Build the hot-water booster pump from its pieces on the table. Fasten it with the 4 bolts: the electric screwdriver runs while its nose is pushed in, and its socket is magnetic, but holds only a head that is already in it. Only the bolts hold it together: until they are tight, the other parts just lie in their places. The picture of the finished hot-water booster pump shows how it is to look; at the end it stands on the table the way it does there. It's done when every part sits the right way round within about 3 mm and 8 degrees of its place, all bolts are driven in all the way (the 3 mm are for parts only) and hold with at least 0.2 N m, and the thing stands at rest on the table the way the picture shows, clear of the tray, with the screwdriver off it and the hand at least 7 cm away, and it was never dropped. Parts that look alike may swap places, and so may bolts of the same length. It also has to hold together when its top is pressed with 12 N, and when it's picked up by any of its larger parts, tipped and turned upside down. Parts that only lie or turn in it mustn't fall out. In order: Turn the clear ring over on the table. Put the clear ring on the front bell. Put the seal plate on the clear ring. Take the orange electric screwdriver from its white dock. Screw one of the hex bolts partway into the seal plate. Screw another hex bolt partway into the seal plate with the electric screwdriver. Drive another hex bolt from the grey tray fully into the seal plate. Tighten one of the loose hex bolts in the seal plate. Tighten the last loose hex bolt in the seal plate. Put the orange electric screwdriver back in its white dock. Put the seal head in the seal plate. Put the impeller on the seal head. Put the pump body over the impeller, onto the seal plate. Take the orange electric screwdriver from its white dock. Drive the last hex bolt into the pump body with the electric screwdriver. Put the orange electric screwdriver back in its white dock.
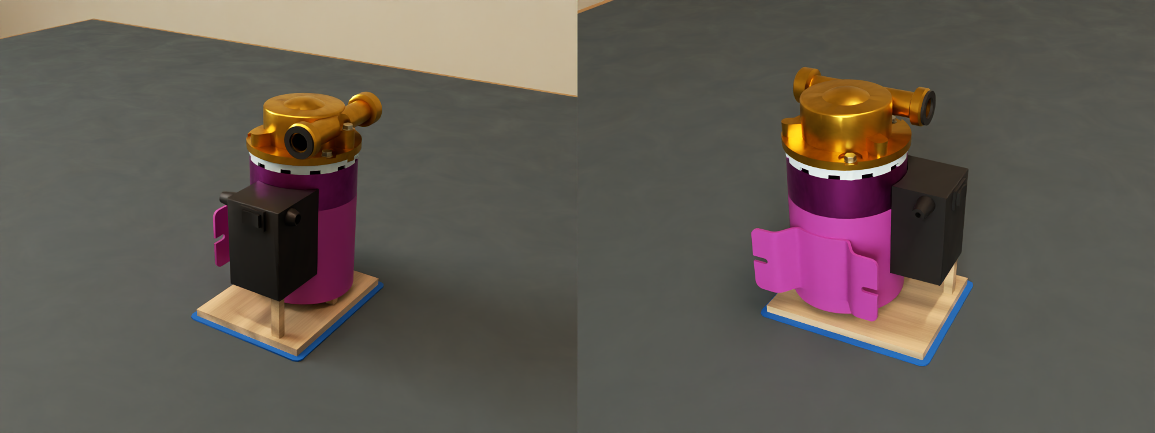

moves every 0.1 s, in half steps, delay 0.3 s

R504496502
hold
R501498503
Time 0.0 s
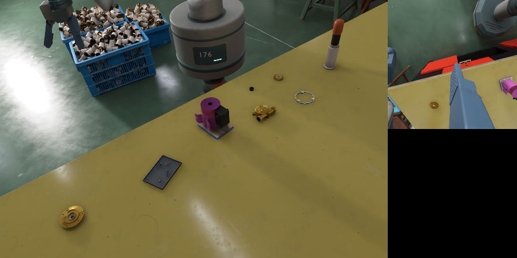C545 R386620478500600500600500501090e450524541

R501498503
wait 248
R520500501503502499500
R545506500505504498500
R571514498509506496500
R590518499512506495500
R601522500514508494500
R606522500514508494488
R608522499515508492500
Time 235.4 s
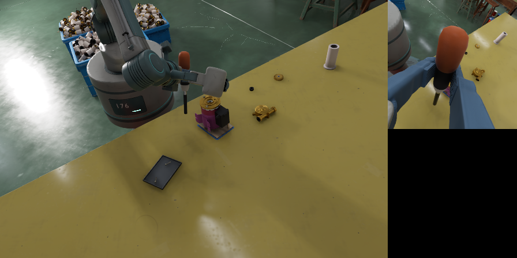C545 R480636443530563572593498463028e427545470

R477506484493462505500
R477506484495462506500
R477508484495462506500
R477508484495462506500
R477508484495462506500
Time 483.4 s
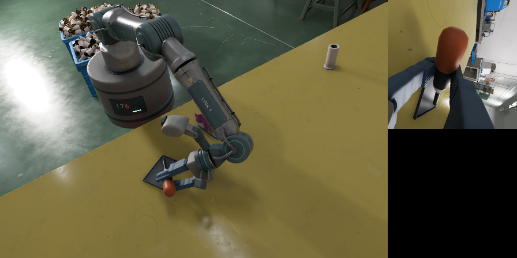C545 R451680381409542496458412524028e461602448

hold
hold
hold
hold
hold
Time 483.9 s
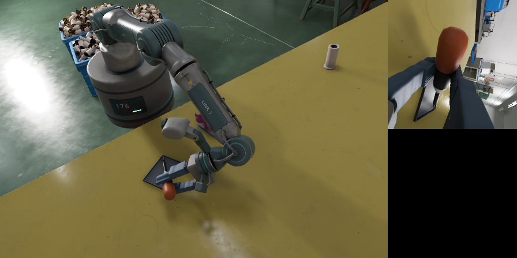C545 R451679378409542497458412524028e460605447

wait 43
R497496501500500496500
R493496501501498485500
R488496501503496472500
R490496502504492466500
R495498502502488465500
R498498504502486465500
R501498503502486465500
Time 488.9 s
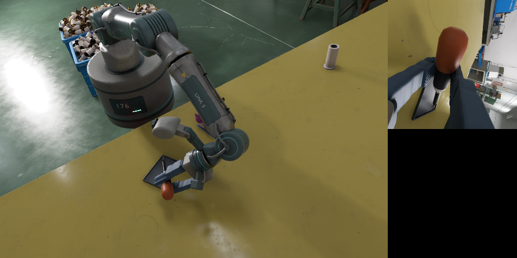C545 R450679378416554495447418521028e458598447

R501498503503486468500
R501498503503486468500
R501496503501486467500
R501496503501486467500
R501498503503486468500
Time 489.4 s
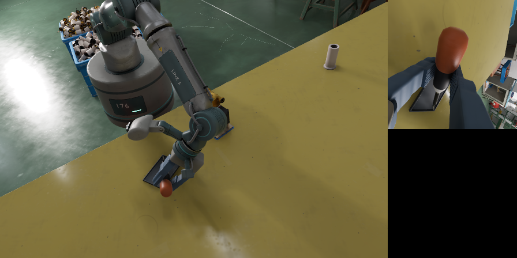C545 R450680378437577487422438510028e450577452

R503498504503484468500
R503498504503484468500
R503496504503484468500
R503496504503484468500
R503494504501486471500
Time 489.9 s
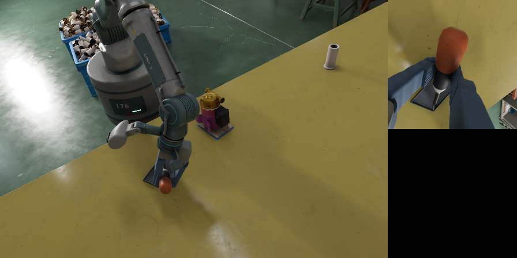C545 R451680378465592482407464497028e439563456

R501494503500492482500
hold
hold
hold
hold
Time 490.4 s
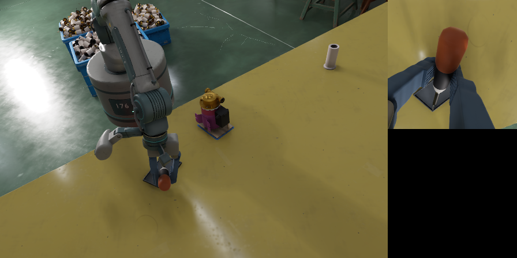C545 R452680378488597480402485486028e430556458

hold
R499498502
hold
R497500501
hold
R499498502
R499498502
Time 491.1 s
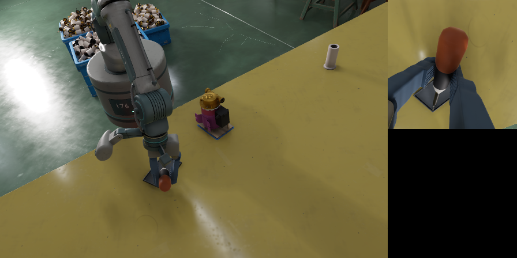C545 R452681378488597480402485486028e431556458

R499500502
R498500504
hold
R499494502
hold
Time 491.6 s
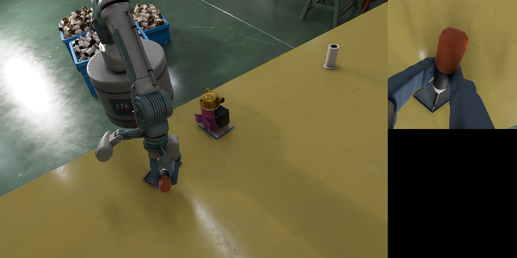C545 R452682378488597481402485486028e431557457

hold
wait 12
R498496504500498500500
R500496509500496500500
R501496512500496500500
R501498512500496500500
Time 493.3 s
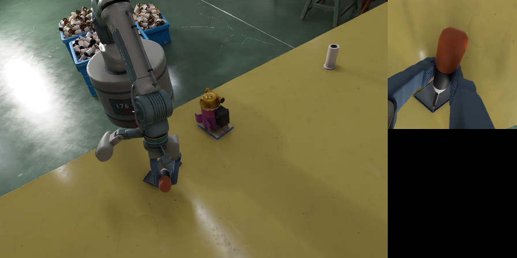C545 R452681378488597480402485486028e431557458

R500500509502496501500
R499500506504498502500
R500502504504500500500
R499502506504500500500
R497504505506500501500
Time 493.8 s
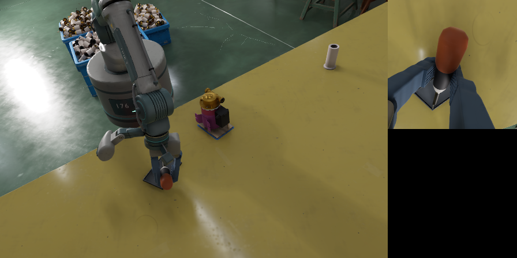C545 R452682380488597481403484482028e431556458

R497504505506500501500
R496504503506500501500
R496502503505500503500
R496502503504500505500
R495502504503504515500
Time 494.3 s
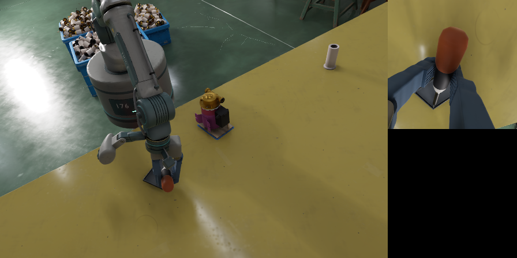C545 R453683380487598486403485482028e432559456

R494502504502510526500
R493500505501512532500
R493496505498514535500
R492492507493514535500
R494490508492514534500
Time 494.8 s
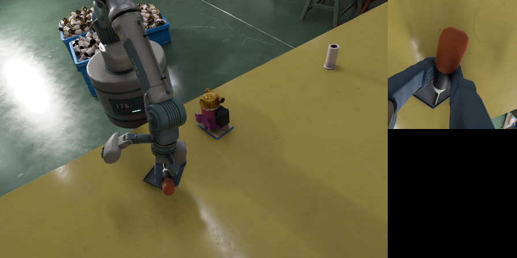C545 R452685380473596491405472486028e435563454

R494490508492514534500
R494490508492514534500
R495490506491512536500
R495490506491514536500
R495490506490514533500
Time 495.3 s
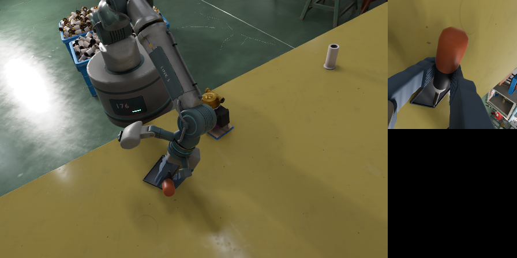C545 R451683381444582490417444500028e446572452

R495490504490514533500
R497490505489512535500
R499490506490512533500
R499490506491512531500
R498490504493510523500
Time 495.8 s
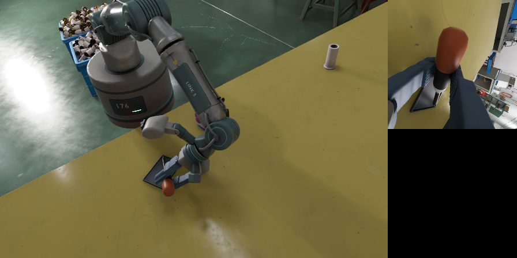C545 R450681381420560493440422514028e455587450

R499492497495504513500
R500490491
R502490483
R503490481
hold
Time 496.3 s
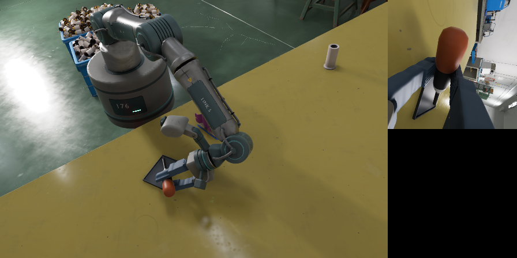C545 R451680381409542497458412523028e460602448

hold
hold
hold
R499496502
hold
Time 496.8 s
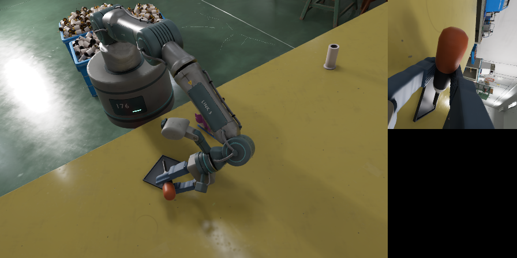C545 R451679378409542496458412523028e460605447

hold
hold
hold
hold
hold
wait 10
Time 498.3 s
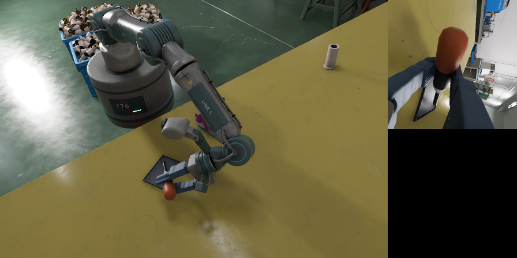C545 R451679378409542496458412523028e460605447

hold
hold
hold
hold
hold
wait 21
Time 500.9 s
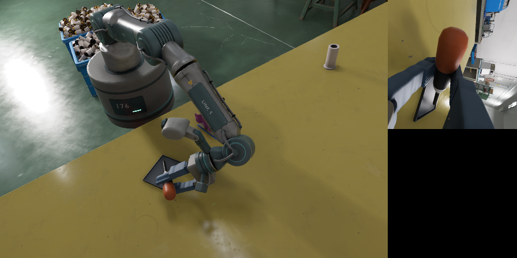C545 R451679378409542496458412523028e460605447

hold
hold
hold
hold
hold
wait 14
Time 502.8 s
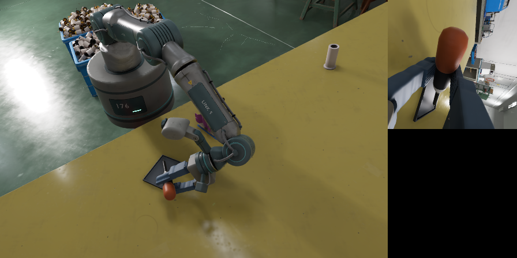C545 R451679378409542496458412523028e460605447

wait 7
R500484504496500498500
R502464510493500496500
R507440517488498494500
R511422526480494490500
R515410532477494488500
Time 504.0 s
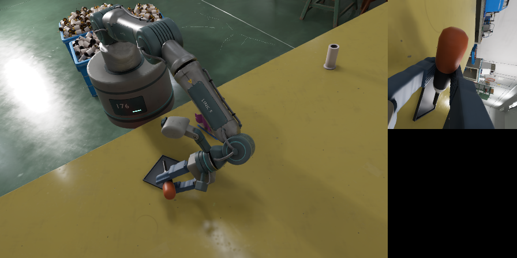C545 R452677378410543496458413525028e460604447

R516404535475494487500
R518404534475496487500
R518404534474496489500
R517406536474494489500
R518408539474494489500
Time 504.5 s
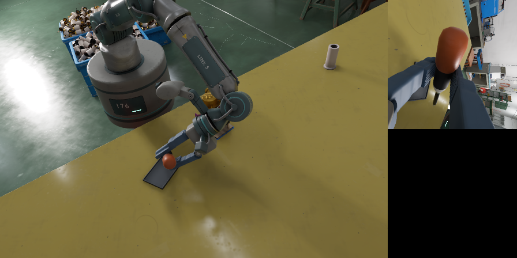C545 R455656385415549481448424538028e458578458

R520408544475494487500
R526414549475494487500
R529422558474494489500
R534432565474494489500
R537446573474494489500
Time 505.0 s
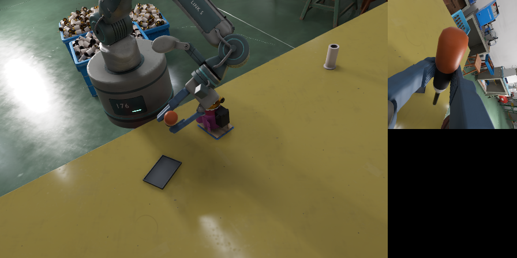C545 R461632396422552464437441552028e453555475

R541464582474496489500
R543480587475496487500
R545490588475494487500
R542494589474494489500
R542498589474494489500
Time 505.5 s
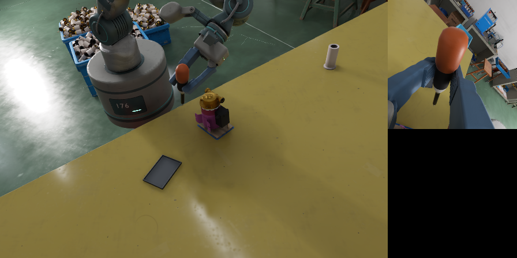C545 R472619415430548447429463560028e448542493

R543500587475494487500
R544500585477494488500
R540504579479496489500
R535510572480496490500
R524518550486496493500
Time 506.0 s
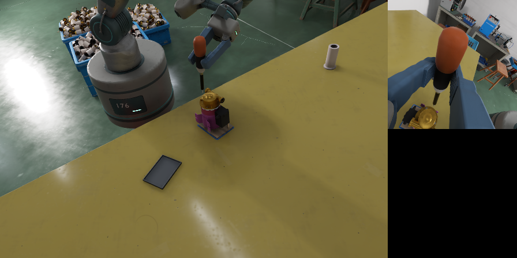C545 R484618438439541432422487561028e449538508

R510524528492498498500
R502520510
hold
hold
hold
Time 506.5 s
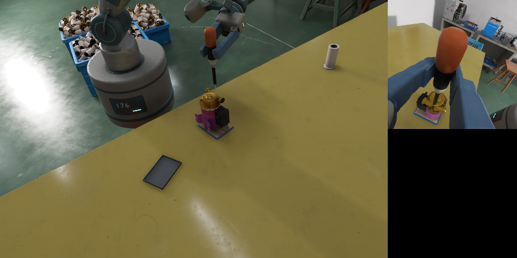C545 R491623451444534425420499559028e455540515

R499498502
hold
hold
R496496503499500497500
hold
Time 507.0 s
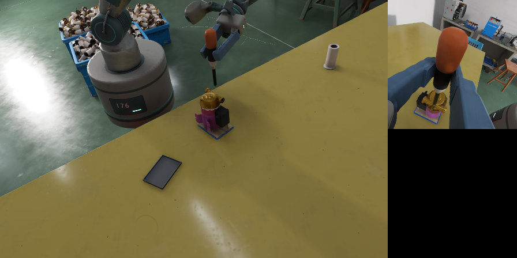C545 R491624451444535425420499560028e456540515

R496502503
R498510504498500499500
R498516504
R501516503498500499500
R499510502
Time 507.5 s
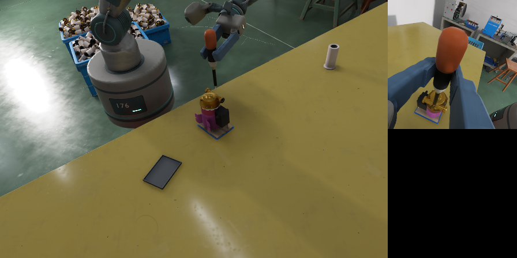C545 R490625451444535425420500560028e456540515

hold
hold
hold
hold
hold
hold
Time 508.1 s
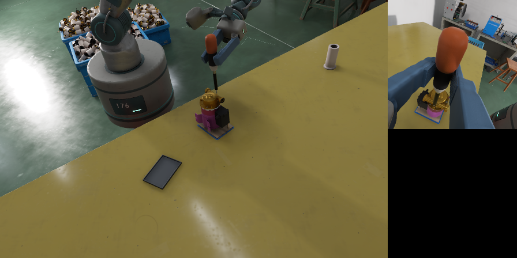C545 R491628451444535424420501560028e458542515

R498498504
R498500504
R497500501
R497500501
hold
R498498504
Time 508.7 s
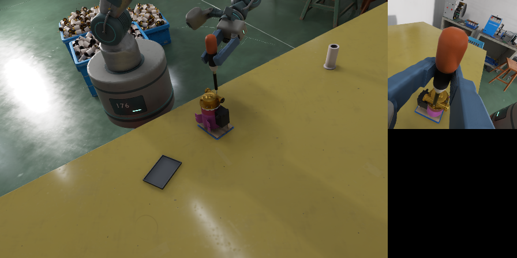C545 R491628452444535425420501560028e458542515

R499498502
hold
R497498501
R496500503
hold
R499496502
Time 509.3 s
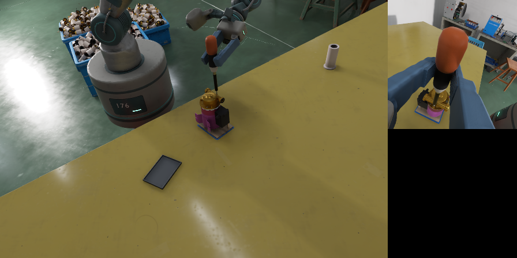C545 R491629451444535425420501560028e459542515

hold
hold
hold
hold
hold
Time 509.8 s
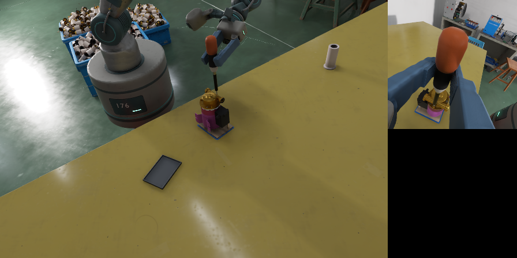C545 R491629451444535425420501560028e459542515

hold
R496498503
hold
R496498503
hold
hold
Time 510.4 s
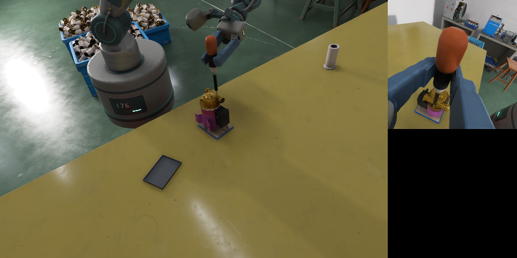C545 R491629451444535424420501560028e459542515

hold
hold
R498496504
hold
R499498502
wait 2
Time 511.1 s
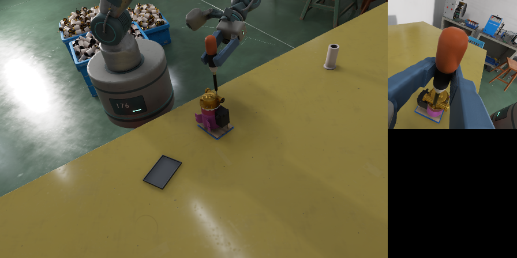C545 R491629452444535425420501560028e458542515

hold
hold
hold
hold
hold
hold
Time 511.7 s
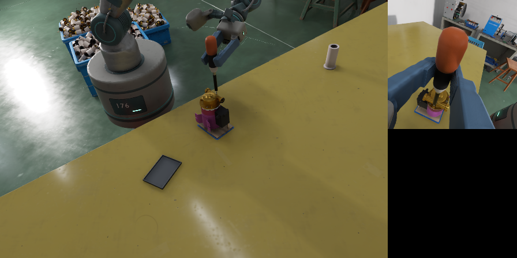C545 R491629451444534425420501560028e459542515

R497498501
hold
R499500502
R499500502
R498500504
R496498503
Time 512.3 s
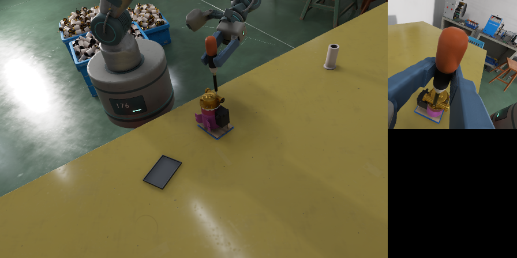C545 R491630451444535425420501560028e459542515

hold
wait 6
R499494502
hold
hold
R498500504
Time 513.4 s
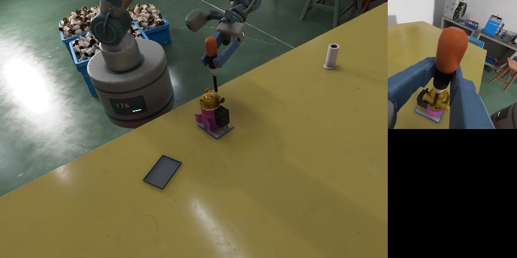C545 R490630451444535425420501560028e459543515

hold
R499502502
hold
R497500501
R498500504
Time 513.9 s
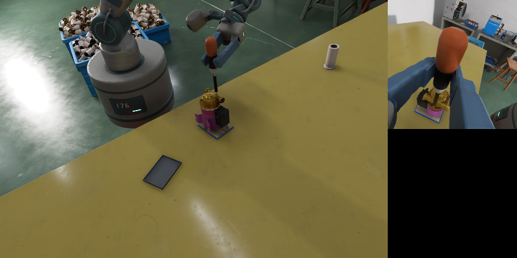C545 R491630451444534424420501560028e459543515

R498500504
R498500504
hold
R499500502
R499500502
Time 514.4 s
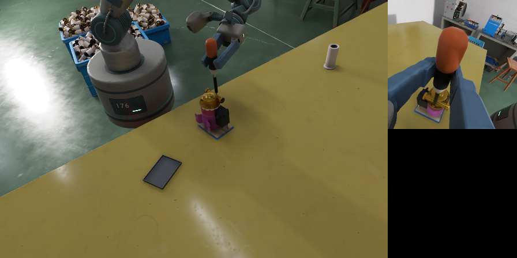C545 R491631451444534424420501560028e460543514

R499500502
R499496502
hold
hold
hold
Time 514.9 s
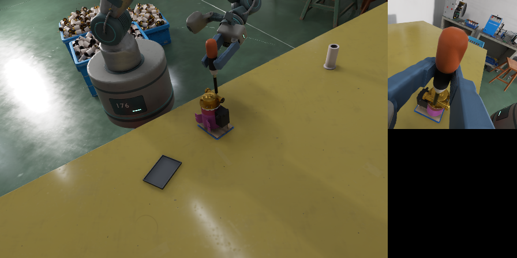C545 R491632451444534425420501560028e460544514

hold
hold
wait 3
R496500503
R496504503
R499506502
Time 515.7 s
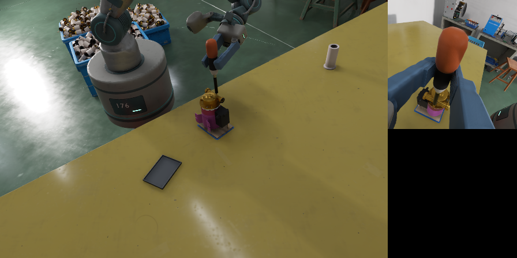C545 R491632451444534425420501560028e460543514

R499506502
hold
hold
hold
R499504502
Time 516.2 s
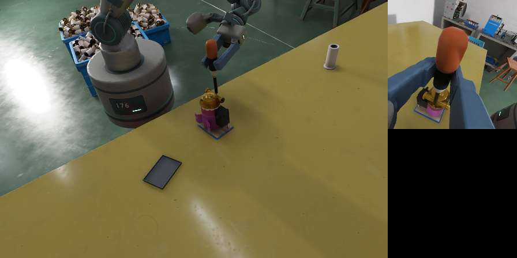C545 R491632451444534424420501560028e461544514

hold
R499504502
hold
R499504502
hold
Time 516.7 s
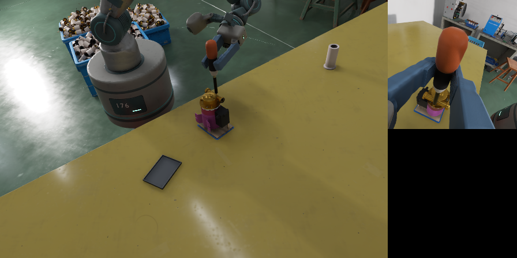C545 R491633452444534424420501560028e461544514

R499504502
hold
R497504501
hold
R499504502
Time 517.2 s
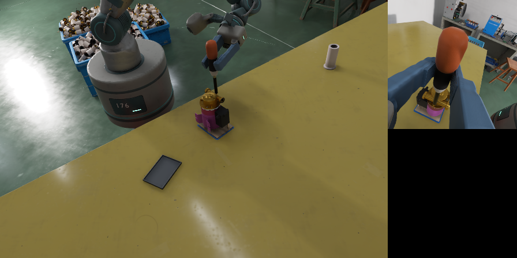C545 R491633452444534424420501560028e461544514

hold
hold
hold
R497504501
hold
